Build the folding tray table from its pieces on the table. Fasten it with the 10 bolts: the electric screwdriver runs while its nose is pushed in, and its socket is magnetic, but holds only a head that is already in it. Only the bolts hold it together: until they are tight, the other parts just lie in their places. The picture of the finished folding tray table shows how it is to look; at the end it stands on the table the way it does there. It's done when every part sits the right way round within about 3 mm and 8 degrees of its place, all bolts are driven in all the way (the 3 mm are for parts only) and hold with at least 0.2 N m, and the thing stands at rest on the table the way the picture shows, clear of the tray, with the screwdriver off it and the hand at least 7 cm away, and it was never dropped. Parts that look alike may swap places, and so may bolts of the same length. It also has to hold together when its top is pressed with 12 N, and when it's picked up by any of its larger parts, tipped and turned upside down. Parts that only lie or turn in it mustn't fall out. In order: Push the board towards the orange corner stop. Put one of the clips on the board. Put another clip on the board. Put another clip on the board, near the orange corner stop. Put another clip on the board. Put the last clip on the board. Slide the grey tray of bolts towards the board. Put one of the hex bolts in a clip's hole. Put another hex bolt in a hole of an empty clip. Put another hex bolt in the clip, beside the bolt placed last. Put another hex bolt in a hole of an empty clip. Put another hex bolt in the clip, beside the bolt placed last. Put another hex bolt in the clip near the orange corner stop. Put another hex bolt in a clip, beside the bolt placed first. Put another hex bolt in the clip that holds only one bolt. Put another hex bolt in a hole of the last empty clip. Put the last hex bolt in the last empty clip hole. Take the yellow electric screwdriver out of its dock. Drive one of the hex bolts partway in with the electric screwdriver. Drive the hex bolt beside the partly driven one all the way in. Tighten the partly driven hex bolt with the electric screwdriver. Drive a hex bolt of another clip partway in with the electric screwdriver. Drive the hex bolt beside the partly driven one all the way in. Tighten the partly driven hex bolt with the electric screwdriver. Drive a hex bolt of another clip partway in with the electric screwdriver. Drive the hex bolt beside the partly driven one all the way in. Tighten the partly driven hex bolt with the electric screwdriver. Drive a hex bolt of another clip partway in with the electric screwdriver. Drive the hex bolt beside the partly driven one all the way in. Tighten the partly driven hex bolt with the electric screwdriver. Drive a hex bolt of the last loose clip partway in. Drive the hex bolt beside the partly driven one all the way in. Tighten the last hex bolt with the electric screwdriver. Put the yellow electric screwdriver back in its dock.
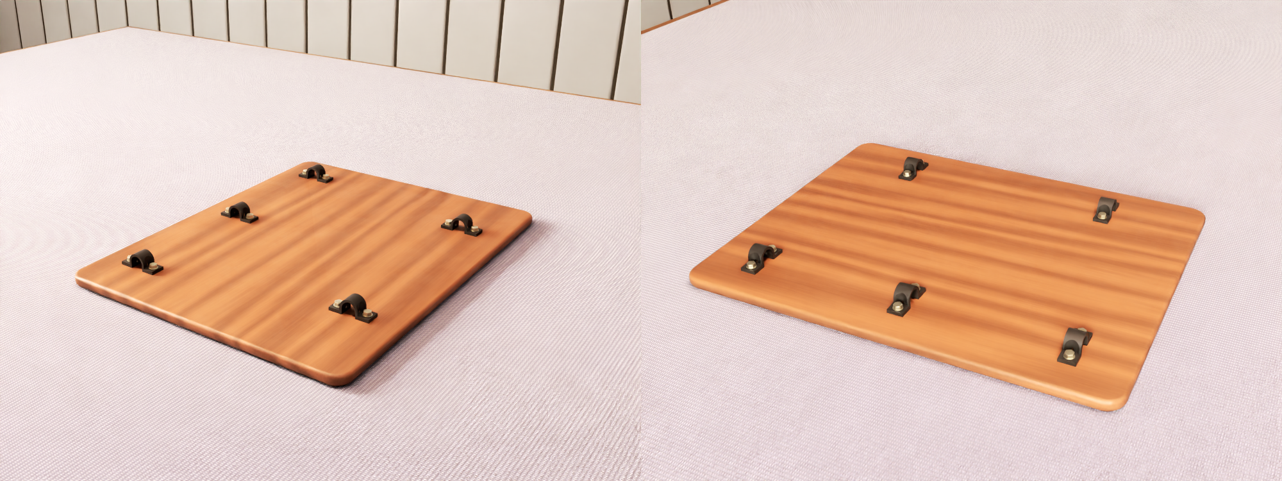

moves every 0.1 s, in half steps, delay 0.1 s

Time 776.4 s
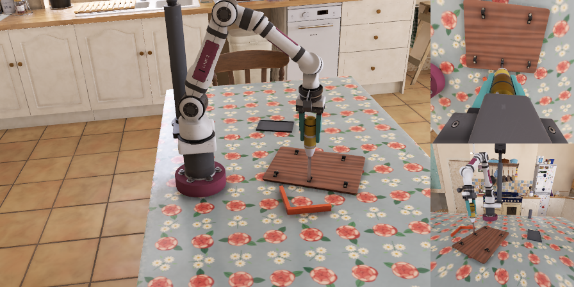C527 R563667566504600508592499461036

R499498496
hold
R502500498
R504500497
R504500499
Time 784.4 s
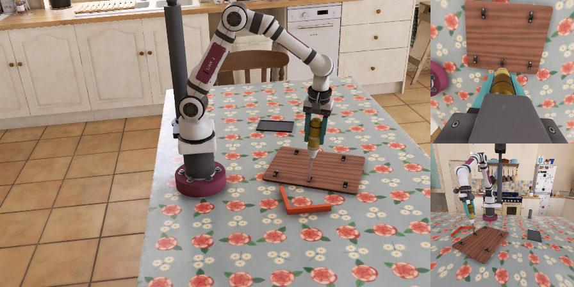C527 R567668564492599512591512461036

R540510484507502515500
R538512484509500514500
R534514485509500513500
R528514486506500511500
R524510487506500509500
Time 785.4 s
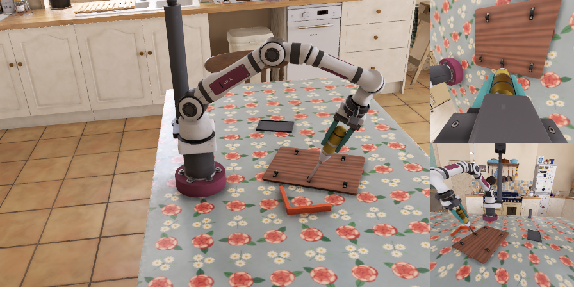C527 R577671560465590525584542465036

R498484502498500498500
R492484510496500493500
R485482517493498485500
R474480524489498476500
R468480531487500468500
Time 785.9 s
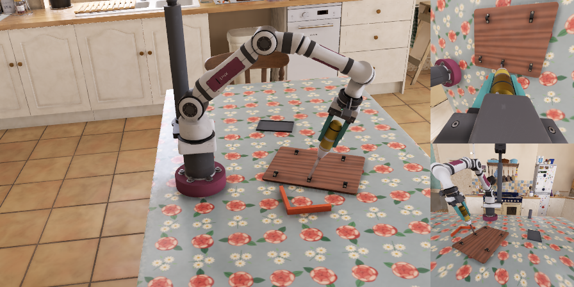C527 R575667562473594520587533464036

R464482534487500466500
R464488532485500466500
R471492526489500474500
R477494519494500483500
R487496509498500492500
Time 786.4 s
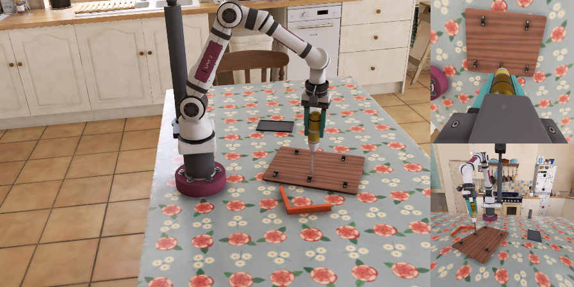C527 R566664570502600509592502461036

R495496503500500498500
hold
R500498500
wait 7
R500500500
R500504502
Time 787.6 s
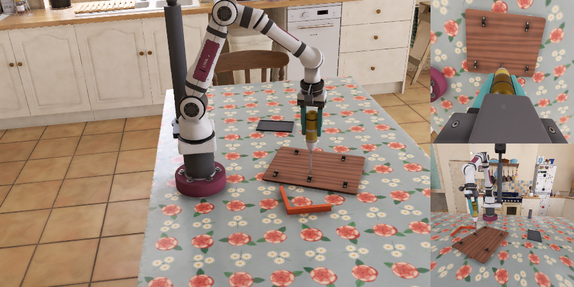C527 R565664571504600508592499461036

R498508502
R498508500
R500506500
R500506500
R500508500
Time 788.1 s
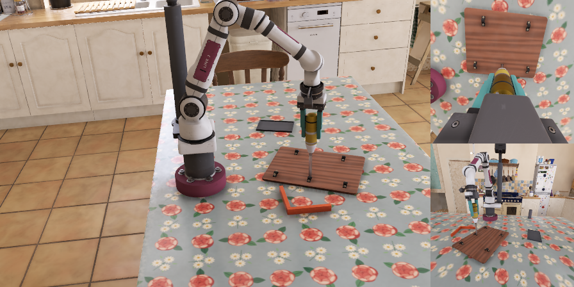C527 R565666571504600508592499461036

R500508500
hold
R500506500
hold
hold
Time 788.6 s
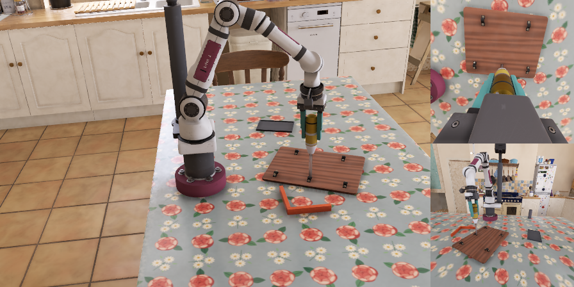C527 R565667571504600508592499461036

R500506500
hold
hold
hold
R500506500
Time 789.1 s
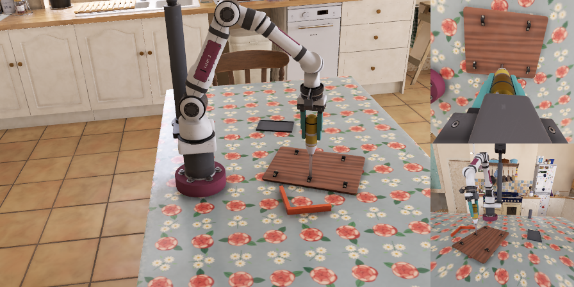C527 R565667571504600508592499461036

hold
hold
R500506500
hold
hold
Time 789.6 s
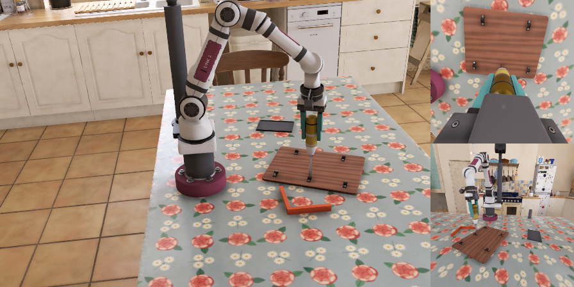C527 R565668571504600508592499461036

hold
R498506500
hold
R500506500
R500506500
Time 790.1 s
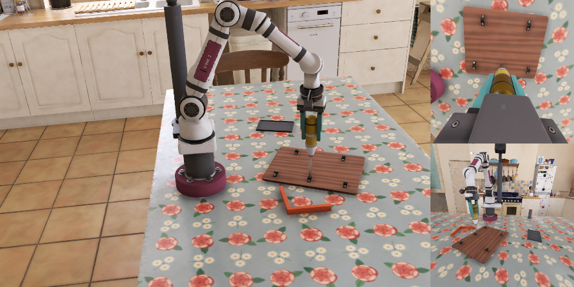C527 R565668571505600508592499461036

hold
hold
R500506500
hold
R500508500
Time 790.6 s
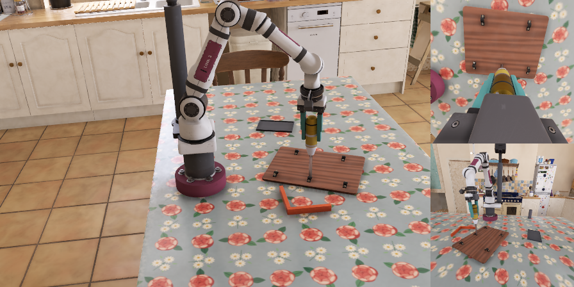C527 R565668571504600508592499461036

hold
hold
R498506500
hold
hold
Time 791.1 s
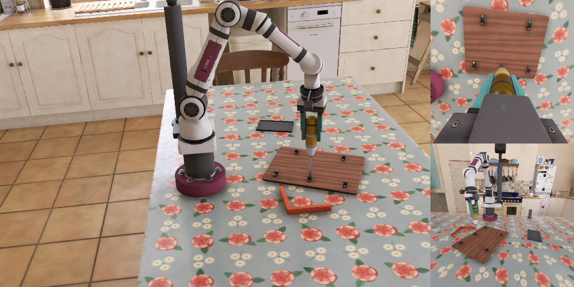C527 R565669571504600508592499461036

hold
hold
hold
R500508500
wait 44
R504502499500500502500
R511496496501500504500
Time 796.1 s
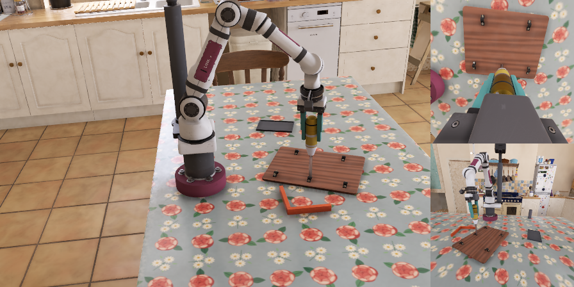C527 R565669571504600508592499461036

R521496492504500507500
R528500488507500513500
R534506485508502517500
R533508483509502516500
R533510483509500516500
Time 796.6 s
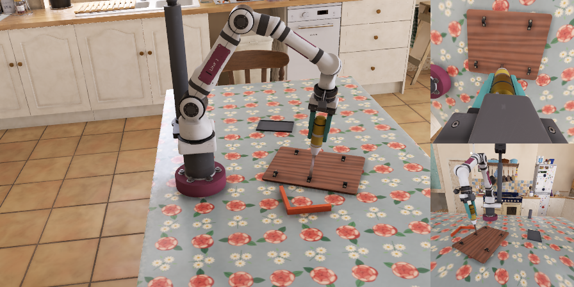C527 R570668569490599514591514461036

R531512483508500517500
R530512486508500517500
R526512489505500515500
R519510492504500511500
R513506493504500507500
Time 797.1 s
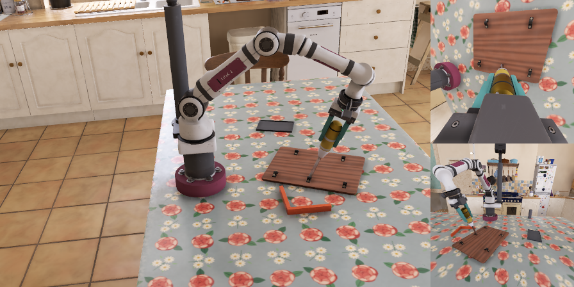C527 R577670566469592523586537464036

R505500497501500504500
R500494500
R498490500
R496488503
R489484506500500498500
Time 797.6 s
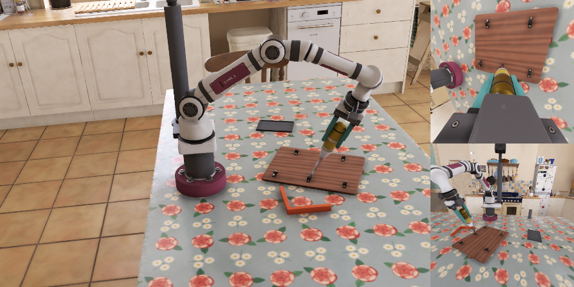C527 R578670565466591524584541465036

R478478511497500495500
R460472514496500489500
R443472520492498483500
R426476525490498480500
R414476528489500476500
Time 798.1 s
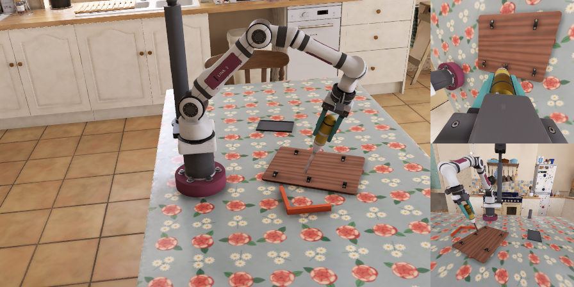C527 R570665568474594521587532463036

R409480525489500476500
R504500499500500502500
hold
hold
R502500500
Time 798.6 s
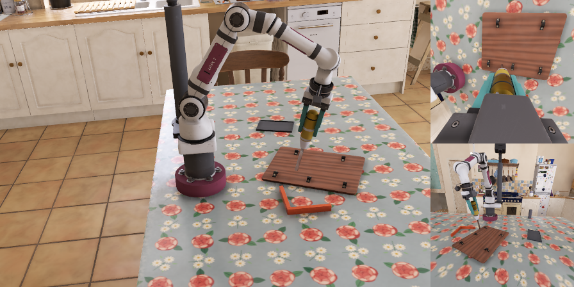C527 R562663571482597517590524462036

hold
R500496500
hold
R488496502499500496500
R441490510492500483500
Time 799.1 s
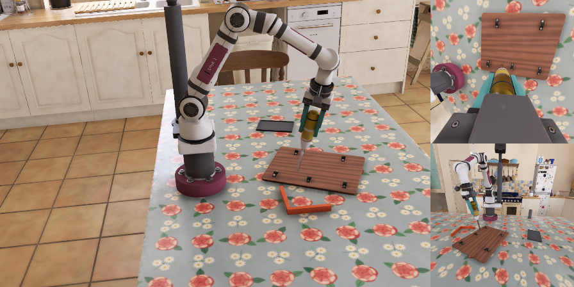C527 R562663571483597517590522462036

R398484519488500472500
R400492518489500474500
R427504513492500483500
R460508506496500493500
R482506504497500496500
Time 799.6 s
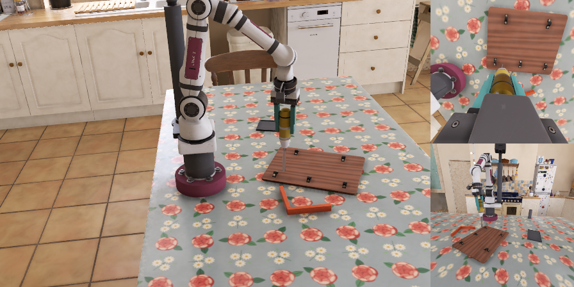C527 R543662574503600509592501461036

R494502501
hold
hold
hold
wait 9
R501498504500500502500
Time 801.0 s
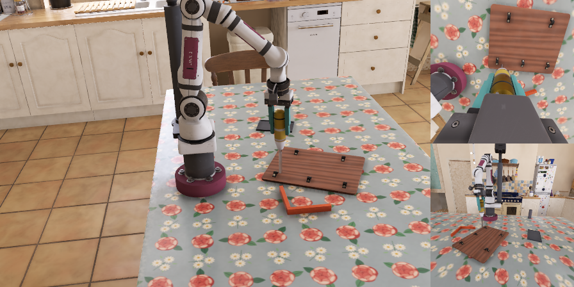C527 R540663575505600508592499461036

R504500507501500506500
R506502511502500510500
R511504514502500512500
R514504518503500514500
R514504520501500516500
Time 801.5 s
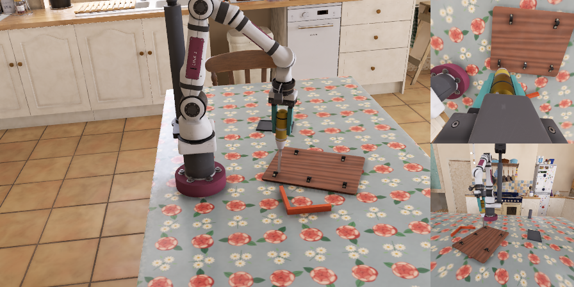C527 R542664577496600509592507461036

R514504518501500514500
R514504518503500514500
R511502514502500510500
R506500509501500506500
R503500504500500502500
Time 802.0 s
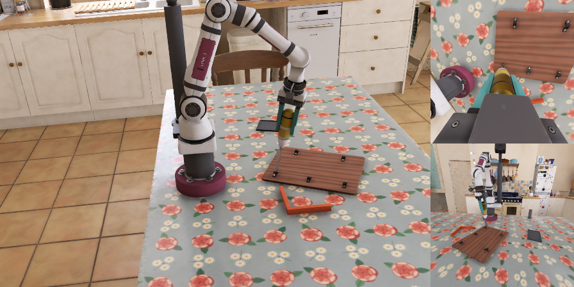C527 R545665582484598510590518461036

hold
R500498500
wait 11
R502500500
hold
hold
R500498498
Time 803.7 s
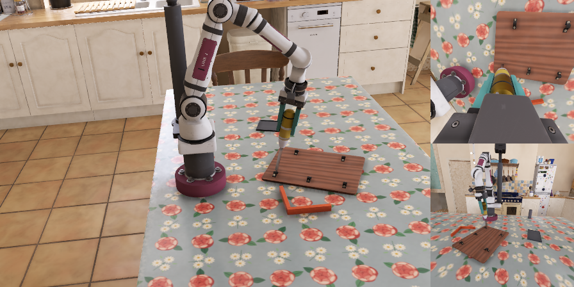C527 R546666582484598510590519461036

hold
R500500500
R500500500
hold
hold
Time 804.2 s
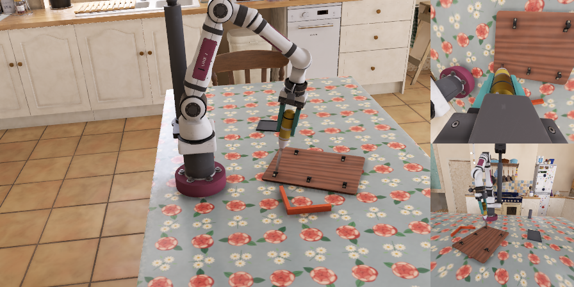C527 R546666582484598510590519461036

hold
R502500500
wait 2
R500498498
hold
R500500500
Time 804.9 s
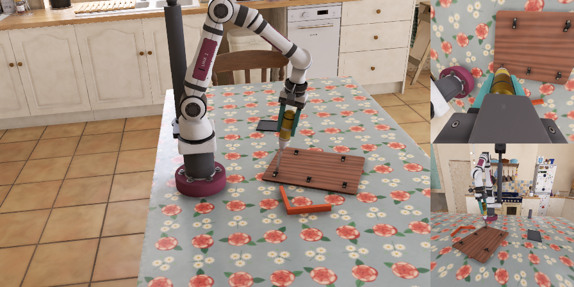C527 R546667581484598510590519461036

R500500500
hold
hold
hold
hold
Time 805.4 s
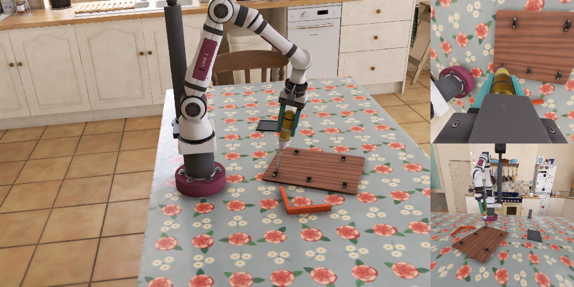C527 R546667581484598510590519461036

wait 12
R496498501
R492498500499500496500
R492498500499500494500
R490498500499500494500
R488496500499500494500
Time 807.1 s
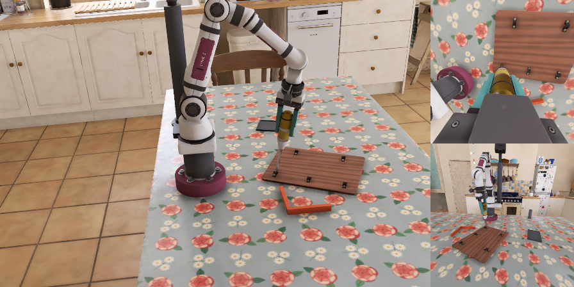C527 R544667582487599510591516461036

R486498501498500492500
R484498501498500492500
R484498501498500492500
R484500501498500492500
R486500501499500494500
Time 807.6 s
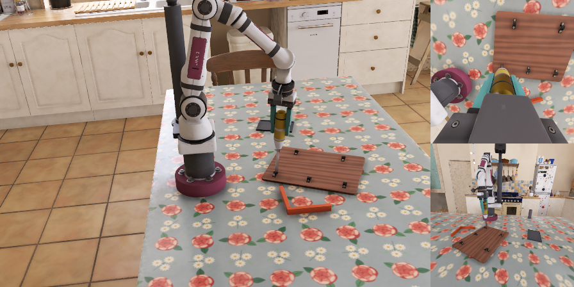C527 R540667582498600509592506460036

R488500500499498494500
R490500500499500494500
R492498500497500496500
R494500501498500498500
hold
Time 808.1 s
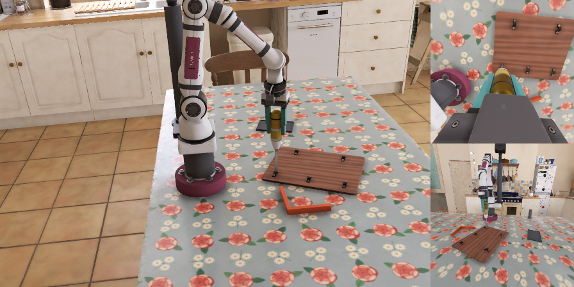C527 R538666582503600508592500461036

R498498498500500500500
R500498498
hold
hold
hold
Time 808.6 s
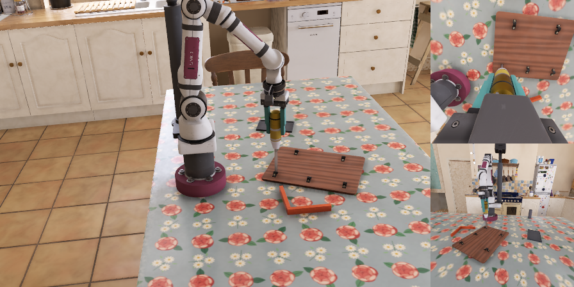C527 R538666582504600509592500461036

hold
hold
hold
hold
hold
